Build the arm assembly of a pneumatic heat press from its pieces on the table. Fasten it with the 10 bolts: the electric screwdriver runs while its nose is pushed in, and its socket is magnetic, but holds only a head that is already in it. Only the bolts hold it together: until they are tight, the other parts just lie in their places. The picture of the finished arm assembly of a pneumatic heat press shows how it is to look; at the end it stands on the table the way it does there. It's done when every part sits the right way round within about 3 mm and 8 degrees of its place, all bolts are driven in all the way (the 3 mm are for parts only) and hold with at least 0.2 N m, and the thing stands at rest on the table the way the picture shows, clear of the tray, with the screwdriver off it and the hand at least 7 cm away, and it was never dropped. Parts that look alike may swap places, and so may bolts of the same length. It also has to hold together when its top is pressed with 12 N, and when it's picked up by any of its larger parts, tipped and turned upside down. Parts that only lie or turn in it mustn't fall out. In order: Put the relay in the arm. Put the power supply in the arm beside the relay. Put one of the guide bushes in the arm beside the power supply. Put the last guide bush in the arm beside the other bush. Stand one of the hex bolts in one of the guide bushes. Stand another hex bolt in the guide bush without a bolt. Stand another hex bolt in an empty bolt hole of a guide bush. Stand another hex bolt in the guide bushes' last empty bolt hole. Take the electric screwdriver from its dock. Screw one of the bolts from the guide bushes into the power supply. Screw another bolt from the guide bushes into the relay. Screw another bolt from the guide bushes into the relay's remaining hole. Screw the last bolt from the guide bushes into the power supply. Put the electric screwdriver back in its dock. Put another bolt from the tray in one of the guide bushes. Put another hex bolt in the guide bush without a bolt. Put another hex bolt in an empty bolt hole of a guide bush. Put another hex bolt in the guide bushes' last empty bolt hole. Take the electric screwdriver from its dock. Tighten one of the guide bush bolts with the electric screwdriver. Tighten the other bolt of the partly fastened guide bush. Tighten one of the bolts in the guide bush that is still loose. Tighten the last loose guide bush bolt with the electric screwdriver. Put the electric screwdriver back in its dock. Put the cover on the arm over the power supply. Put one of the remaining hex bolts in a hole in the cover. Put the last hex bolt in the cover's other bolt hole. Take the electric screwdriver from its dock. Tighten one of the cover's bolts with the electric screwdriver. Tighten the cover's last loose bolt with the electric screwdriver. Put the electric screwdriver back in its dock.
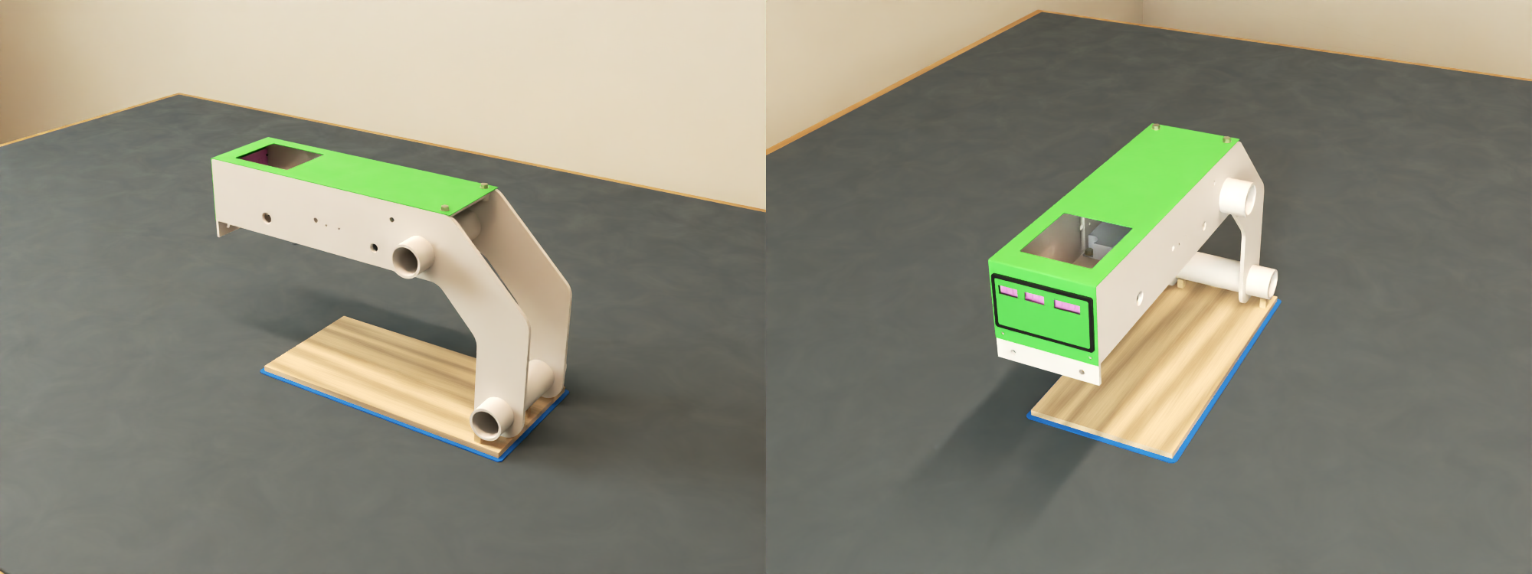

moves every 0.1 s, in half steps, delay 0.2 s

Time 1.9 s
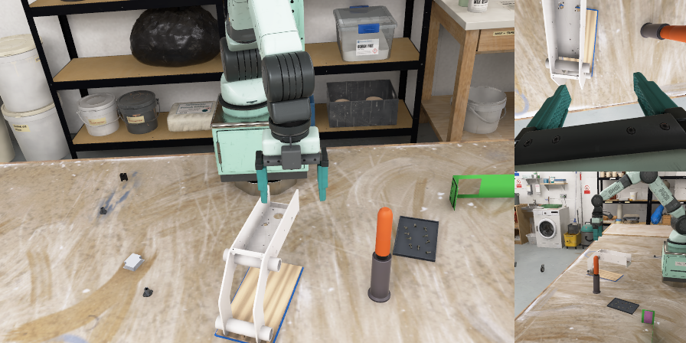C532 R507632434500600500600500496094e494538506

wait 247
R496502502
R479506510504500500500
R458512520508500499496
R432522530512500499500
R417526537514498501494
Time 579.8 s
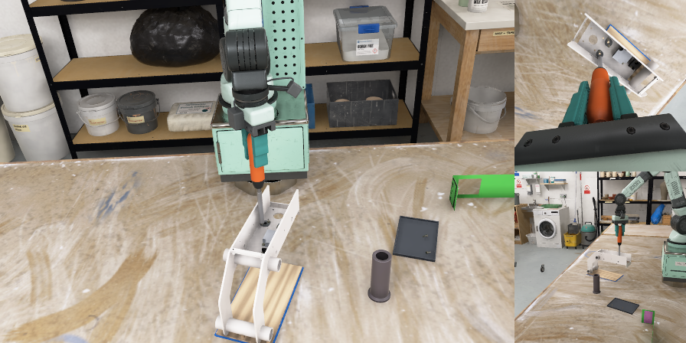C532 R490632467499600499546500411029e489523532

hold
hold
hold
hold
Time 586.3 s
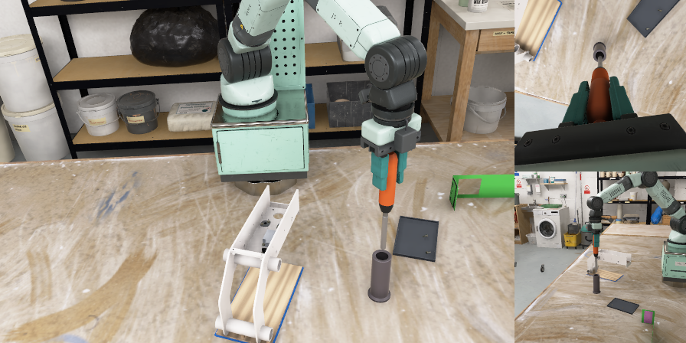C532 R551633440501600500588499548029e510544504

hold
hold
hold
hold
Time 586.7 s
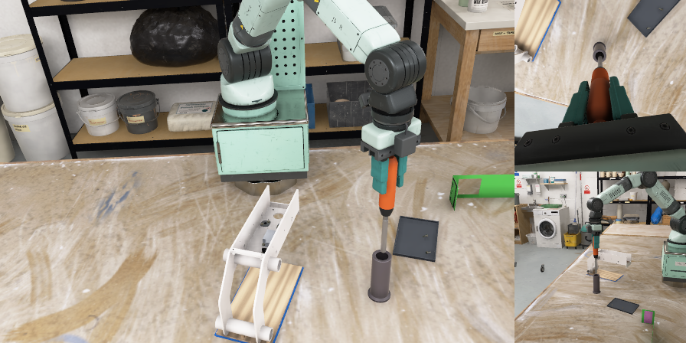C532 R551634440501600500588499548029e510544504

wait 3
R500500500
R500514500
R498532502
R498552502
R500564502
R502570500
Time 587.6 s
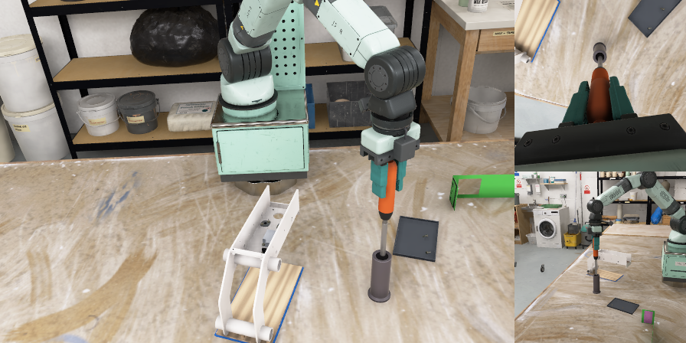C532 R551639440501600500588499548029e510546502

R500572500
R500560500
R498548500
R498530500
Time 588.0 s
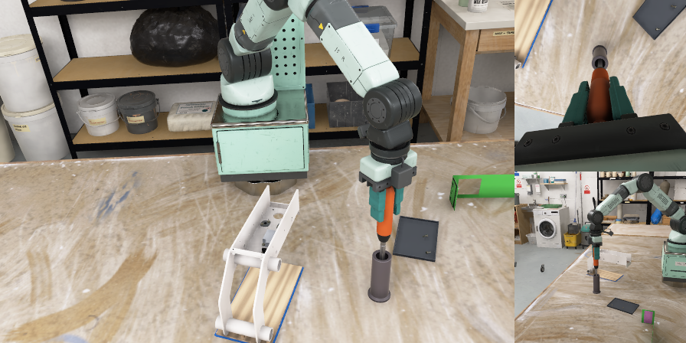C532 R551654440501600500588499548029e513552497

R500518500
R500508500
R500504500
R500502500
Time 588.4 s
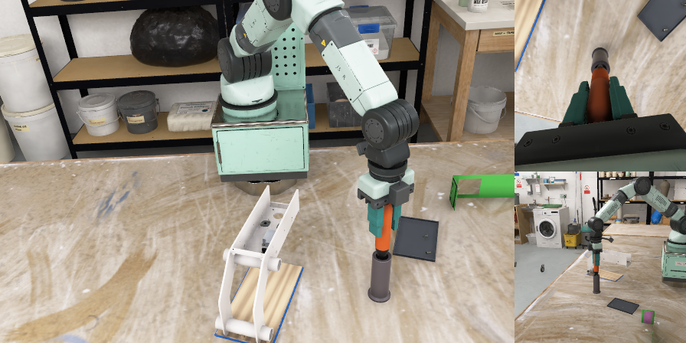C532 R551660440501600500588499548029e514555496

hold
hold
hold
hold
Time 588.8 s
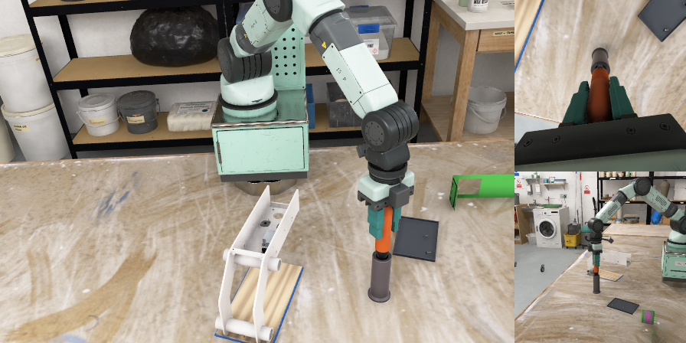C532 R551661440501600500588499548029e514555496

R500500500
R500502500
R500504500
R498506500
R498508500
R500506500
R500504498
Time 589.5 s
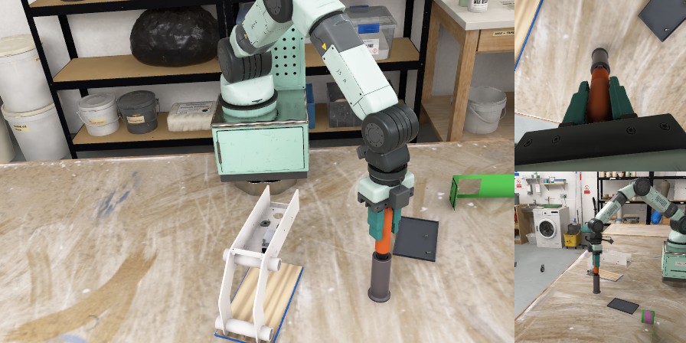C532 R551662440501600500588499548029e514556495

R500504498
hold
R500498500
hold
